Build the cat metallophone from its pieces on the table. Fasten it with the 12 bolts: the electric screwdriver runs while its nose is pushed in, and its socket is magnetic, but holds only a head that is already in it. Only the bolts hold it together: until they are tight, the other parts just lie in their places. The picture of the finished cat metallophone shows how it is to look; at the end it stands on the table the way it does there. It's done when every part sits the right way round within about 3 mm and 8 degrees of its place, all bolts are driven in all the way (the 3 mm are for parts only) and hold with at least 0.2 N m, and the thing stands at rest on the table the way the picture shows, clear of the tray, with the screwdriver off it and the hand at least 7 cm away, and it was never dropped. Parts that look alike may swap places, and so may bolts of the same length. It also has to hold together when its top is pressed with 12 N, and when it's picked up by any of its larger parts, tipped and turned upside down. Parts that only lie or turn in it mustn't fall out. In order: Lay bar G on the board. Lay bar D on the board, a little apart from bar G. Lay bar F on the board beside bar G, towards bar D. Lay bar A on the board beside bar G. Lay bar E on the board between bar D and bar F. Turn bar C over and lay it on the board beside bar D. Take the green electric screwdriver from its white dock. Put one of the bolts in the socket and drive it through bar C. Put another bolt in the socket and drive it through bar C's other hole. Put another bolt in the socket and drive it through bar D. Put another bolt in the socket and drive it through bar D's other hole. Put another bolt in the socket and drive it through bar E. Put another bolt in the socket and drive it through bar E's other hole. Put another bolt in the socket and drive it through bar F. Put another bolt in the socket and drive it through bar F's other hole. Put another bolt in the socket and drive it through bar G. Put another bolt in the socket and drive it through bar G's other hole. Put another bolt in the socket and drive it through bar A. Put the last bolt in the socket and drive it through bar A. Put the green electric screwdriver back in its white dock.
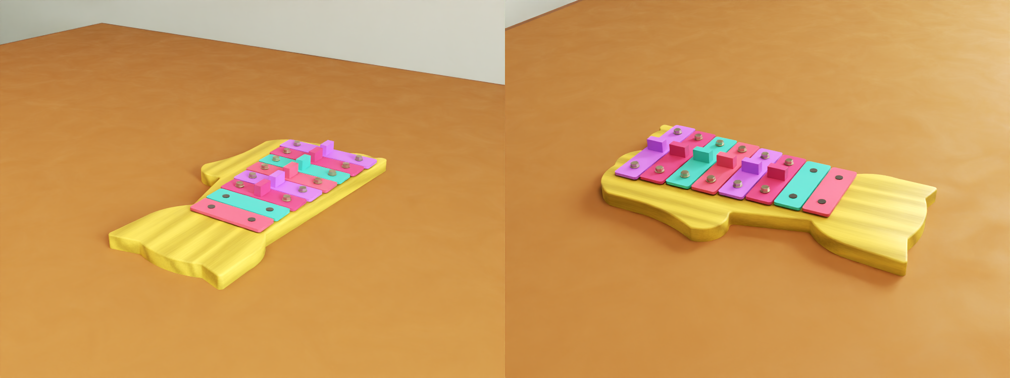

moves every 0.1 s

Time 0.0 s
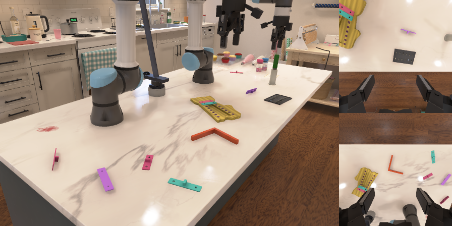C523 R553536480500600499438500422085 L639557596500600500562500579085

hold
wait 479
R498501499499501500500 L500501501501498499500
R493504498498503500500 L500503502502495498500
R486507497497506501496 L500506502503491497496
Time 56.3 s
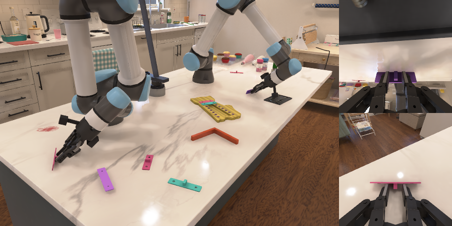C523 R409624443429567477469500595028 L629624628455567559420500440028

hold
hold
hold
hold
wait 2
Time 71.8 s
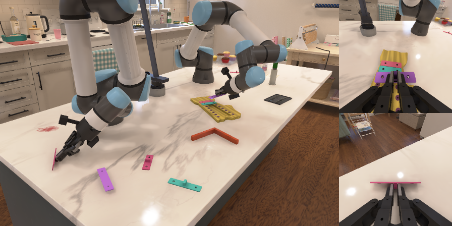C523 R409624443429567477469500595007 L562606561467551580590491543007

L491523492497507509500
L495524496498503504500
L498521499499501502500
L500514500
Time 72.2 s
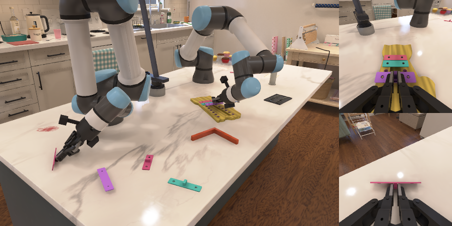C523 R409624443429567477469500595007 L559615559468550580593500537007

L500507500
L500503500
hold
hold
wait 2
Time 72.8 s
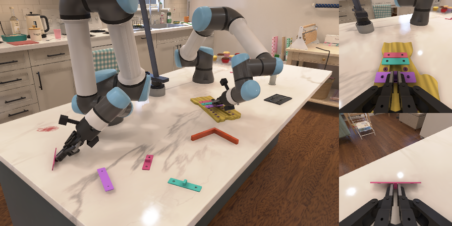C523 R409624443429567477469500595007 L559618559468551580593500537007

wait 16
L500502500500500499500
L500504500499500499500
L500505500499500499500
L500504500
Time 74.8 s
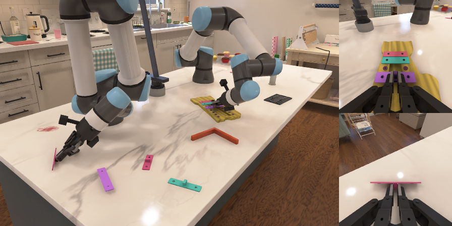C523 R409624443429567477469500595007 L560620559469552580593499537007

hold
L499500500499500500515
L499500500499500500514
L500500500500500500500
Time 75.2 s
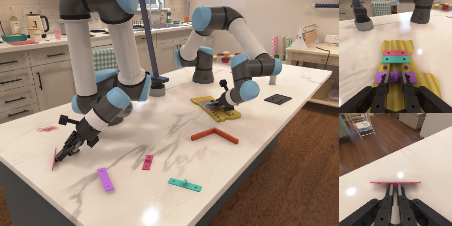C523 R409624443429567477469500595007 L559620559469552579593500537021

hold
hold
hold
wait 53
R502494500 L501494499
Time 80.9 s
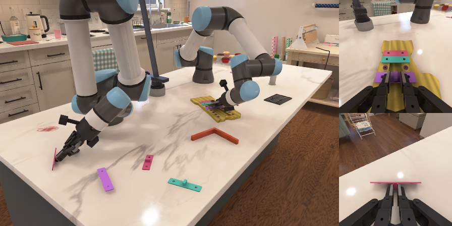C523 R409624443429567477469500595007 L559620559469552579593499537021

R504486501 L501487497
R508474503 L503475494
R513465505501499499500 L506466494
R524466511506497497500 L514466505497501500500
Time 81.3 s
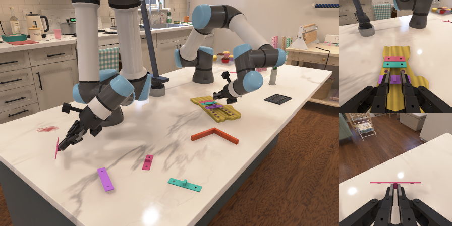C523 R412614444429567476468500595007 L561610557469552579593499537021

R534474519510495495500 L522475522495502500500
R540485525513494493500 L527486534494503499500
R543494528515493492500 L528495540494504499504
R543498528516492492500 L528499543493504499500
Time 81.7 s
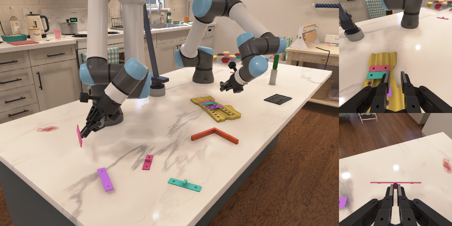C523 R428607454437575482459487590007 L572603570472559576594502533024

R544499528516492491500 L528500544492504499500
R544499527516492491500 L528500544492504499497
R542500526516492492500 L526501543493504499500
R542500524516492492500 L526500543493504498500
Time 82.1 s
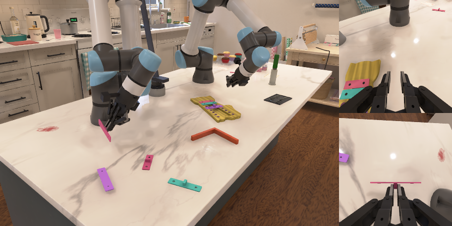C523 R449607468448585494444471577007 L585603592477568570596505527022

R544499523516492492500 L526500542492504498500
R544499524516492492500 L526500543492504499500
R544499525516492492500 L526500544493504499500
R544499525516492492500 L525501546493504498500
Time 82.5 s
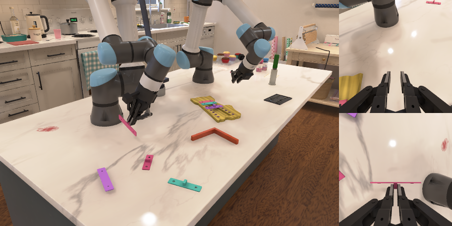C523 R468606479457590508431461561007 L596603611481576563597507522022

R545501525516492491500 L524501547492504498505
R544502526516492491500 L522500546493504498500
R544502527516492492500 L522499547493504498500
R545501526516492492500 L521499547493505499497
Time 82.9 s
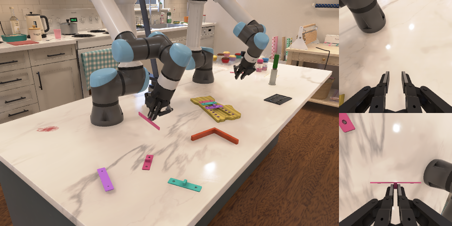C523 R487606490464590524420457542007 L606604632485582554598507516027

R546501526516492492500 L520499548493505499500
R546500527516492492500 L519501548493504498500
R544500526516492492500 L518502548493504498500
R543500525516492492500 L517502548493504498500
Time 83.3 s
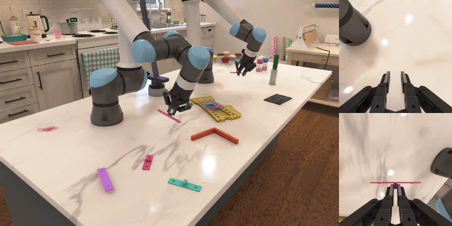C523 R504606501469587537412458524007 L613604651488588546599508510024

R544500524516493492500 L516501548493504498500
R543499524516493492500 L515500548494504499500
R542500525516492492500 L515499548494504499505
R542501525516492492500 L514500549493504498500
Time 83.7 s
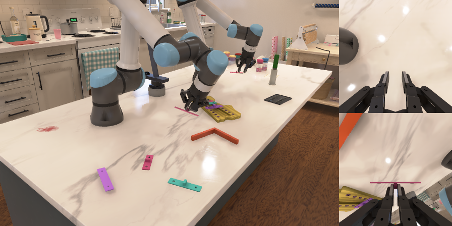C523 R522605512472580553406465504007 L619605672491593537600508504029

R543501526516492492500 L513501550493504498497
R544500526516492492500 L511500549494504498500
R544499526516492493500 L510499549494504499500
R544499526516492493500 L510500551494504499500
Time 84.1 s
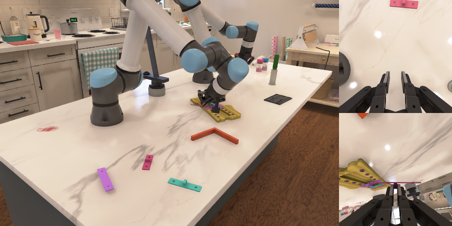C523 R541605524471569566404476484007 L624605694495596526600506498026

R543500526516493492500 L510501551494503499500
R543501525516493492500 L509500551494503499500
R542504524516492493500 L507500552494504499504
R537514521514493494500 L507499552494504498500
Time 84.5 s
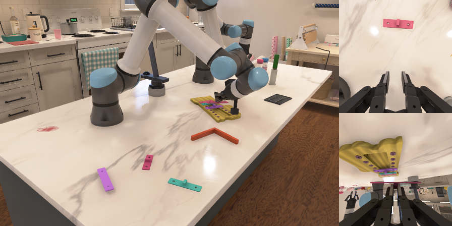C523 R561605537468555578406493466007 L627606719497599515600504491030

R530526517512495495500 L508499552494503499500
R518530510507498497500 L508499551494503499500
R507527503 L506502550494503499500
R502519500 L505509547494503499500
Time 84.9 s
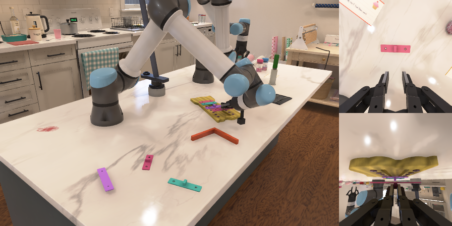C523 R567616540467549581407499463007 L630606741499600504599502486030

R501512499 L505517543495503499500
R501506500500500500500 L503526528497502499503
L501531513499501499500
R500501500 L500527504500500500496
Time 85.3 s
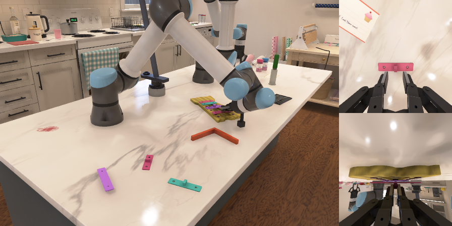C523 R567618540467549581407499463007 L631616752499600499599500483033

L500518501
L500509500
hold
hold
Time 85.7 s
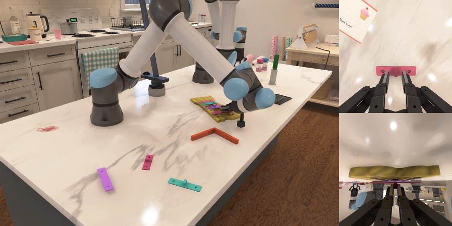C523 R567618540467549581407499463007 L631621752499600499599501484028

hold
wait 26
R500501500
R500503500499500499500
R500503499
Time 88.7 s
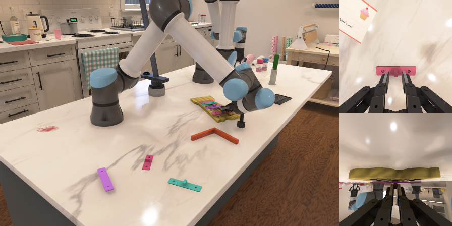C523 R567619540468549581407500463007 L631621752499600500599501484028

R500503499
hold
R500501500500500500515
R500500500500500500514
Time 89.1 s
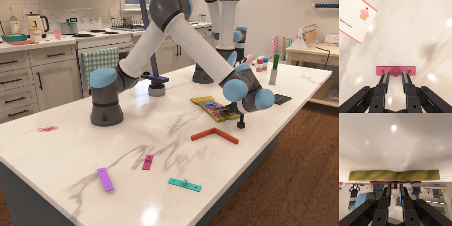C523 R567620540468550580407500463023 L631621752499600500599501484028

hold
hold
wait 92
L500501500
L500504500
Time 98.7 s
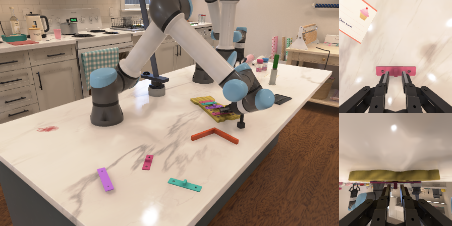C523 R567620540468550581407500463021 L631621752499600500599501484028

L501508500
L501508499
L501506499
L501503500
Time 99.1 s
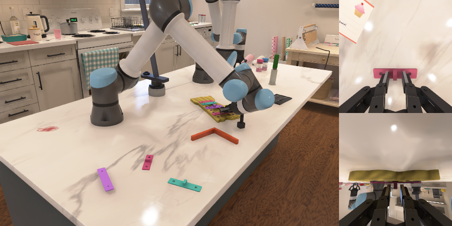C523 R567620540468550581407500463021 L631624752499600500599501484028

L500501500
hold
L500500500500500499472
hold
hold
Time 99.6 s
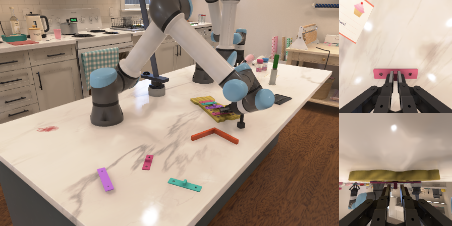C523 R567620540468550581407500463021 L631624752500600500599500484007

hold
hold
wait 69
R501496499 L500495500
R501489497 L500488500
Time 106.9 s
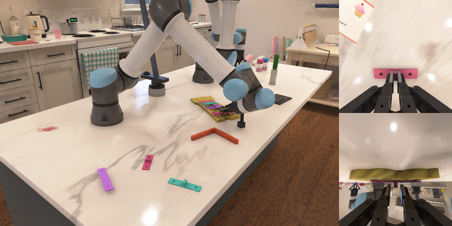C523 R567619539468550581407500463021 L631623752500600500599500484007

R501479492 L500478499
R501468488500499499500 L500467498500501500500
R495466480498497497500 L498465486500505501500
R485472471495493494504 L497470469500511501500
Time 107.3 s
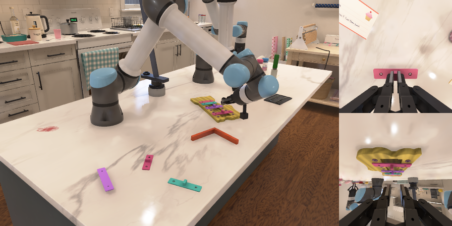C523 R566606532467553578408502460021 L631610747500600500598500478007

R474483465494491492500 L496481456500515501500
R467494462493489491500 L494492450499517501500
R464501461492488490500 L493499447499518500500
R464502463492487490500 L495500448499519500500
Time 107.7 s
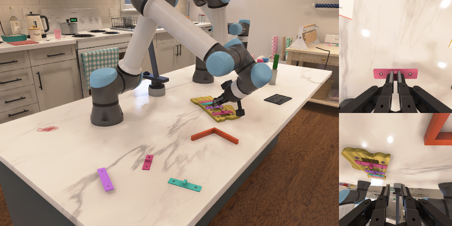C523 R552603516464566567417511445025 L628606725500600501589500454007

R464501463491487490500 L495500448500519500500
R465501462491487490500 L494501448499518501500
R465501461491487489500 L492500448499518501500
R463501460490487489500 L490499448499519500500
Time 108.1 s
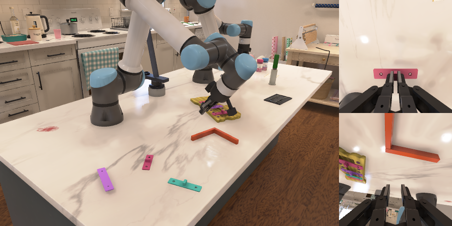C523 R536603499465578551431516430025 L626606702499600501572501431007

R463501462490488490500 L490499450499519500500
R465502463491488490500 L491499451499518500500
R464502462491487490500 L489499450499518500500
R463501461490487489504 L487499449499518500500
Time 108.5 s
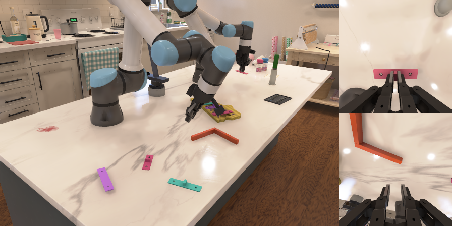C523 R520604482471589535447516417025 L621606681500600502550501413007

R464501461490488489500 L486500450499518501500
R464502460491488490500 L486500450499519501500
R464503460491487490500 L486500450498519500500
R465503461490487490500 L485500451498518500500
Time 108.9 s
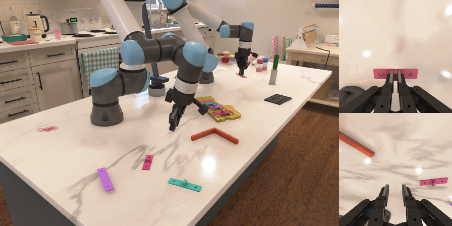C523 R504605465481596520466512407029 L615606659500600501524501403007

R464502462490488489500 L484499451499518500500
R463502462490488489503 L483499451499518501500
R465507463491488490503 L482500452499518501500
R468515465492489491503 L481500452499518500500
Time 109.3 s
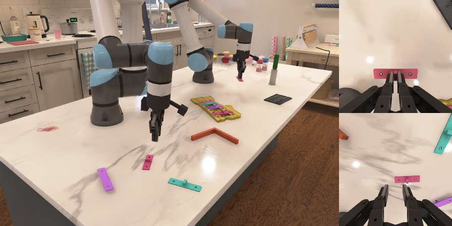C523 R489607448495600506484505401032 L607606638499600502496502400007

R476523473493492493496 L480499452498519500500
R487530485495496497500 L480499452498519501500
R495529493497498499500 L480500452499518501500
R499521498 L478501453499518501500
